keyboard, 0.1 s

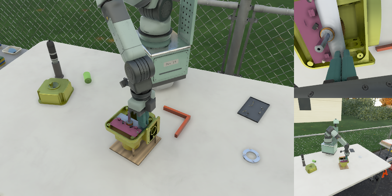R -16 663 651, 4 100 -3, 57 0 82, 6. Camera 810, 0 65 76, 100 0 0

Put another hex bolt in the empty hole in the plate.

> f1 x6
